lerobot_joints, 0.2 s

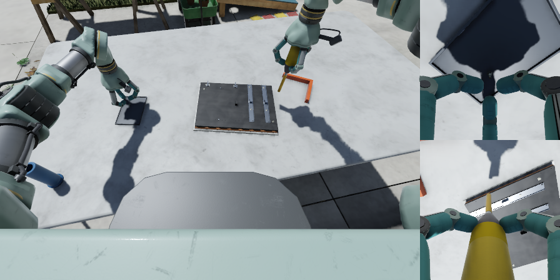R joints 103 28 -115 57 -99 97 53, 636 -269 935, -2 1 -100, -53 85 1, 28, tips 0 -24 132, 18 10 132, -19 10 132. L joints 68 33 -65 53 -146 108 149, 622 342 785, -1 0 -100, -98 22 0, 18, tips 0 17 133, 15 -8 133, -14 -8 133. Torso joints 323. Base. Head 0 59. Camera 96 0 1342, 52 0 -86, 0 -100 0
{"right_j1.pos": 102.9, "right_j2.pos": 27.7, "right_j3.pos": -115.2, "right_j4.pos": 56.9, "right_j5.pos": -99.0, "right_j6.pos": 97.2, "right_j7.pos": 53.4, "right_grip.pos": 20, "right_thumb_x.pos": 0.0, "right_thumb_y.pos": -23.8, "right_thumb_z.pos": 131.6, "right_index_x.pos": 18.1, "right_index_y.pos": 9.9, "right_index_z.pos": 131.7, "right_middle_x.pos": -19.3, "right_middle_y.pos": 9.6, "right_middle_z.pos": 131.9, "left_j1.pos": 68.4, "left_j2.pos": 33.2, "left_j3.pos": -65.0, "left_j4.pos": 53.3, "left_j5.pos": -146.5, "left_j6.pos": 108.0, "left_j7.pos": 148.9, "left_grip.pos": 13, "left_thumb_x.pos": 0.0, "left_thumb_y.pos": 17.2, "left_thumb_z.pos": 133.0, "left_index_x.pos": 15.0, "left_index_y.pos": -8.4, "left_index_z.pos": 133.2, "left_middle_x.pos": -14.4, "left_middle_y.pos": -8.4, "left_middle_z.pos": 133.1, "t1.pos": 322.7, "forward.pos": 0.0, "left.pos": 0.0, "turn_left.pos": 0.0, "pan.pos": 0.1, "tilt.pos": 58.5}

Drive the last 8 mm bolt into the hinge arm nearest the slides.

{"right_j1.pos": 103.0, "right_j2.pos": 27.7, "right_j3.pos": -115.2, "right_j4.pos": 57.0, "right_j5.pos": -99.0, "right_j6.pos": 97.3, "right_j7.pos": 53.4, "right_grip.pos": 9, "right_thumb_x.pos": 0.0, "right_thumb_y.pos": -3.5, "right_thumb_z.pos": 118.4, "right_index_x.pos": -3.5, "right_index_y.pos": -1.9, "right_index_z.pos": 114.8, "right_middle_x.pos": 4.2, "right_middle_y.pos": -9.8, "right_middle_z.pos": 107.9, "left_j1.pos": 67.5, "left_j2.pos": 32.7, "left_j3.pos": -64.2, "left_j4.pos": 52.6, "left_j5.pos": -147.0, "left_j6.pos": 107.4, "left_j7.pos": 152.2, "left_grip.pos": 8, "left_thumb_x.pos": 0.0, "left_thumb_y.pos": 15.2, "left_thumb_z.pos": 133.0, "left_index_x.pos": 11.0, "left_index_y.pos": -6.4, "left_index_z.pos": 133.2, "left_middle_x.pos": -10.4, "left_middle_y.pos": -6.5, "left_middle_z.pos": 133.1, "t1.pos": 322.8, "forward.pos": 0.1, "left.pos": 0.0, "turn_left.pos": 0.0, "pan.pos": 0.1, "tilt.pos": 58.5}
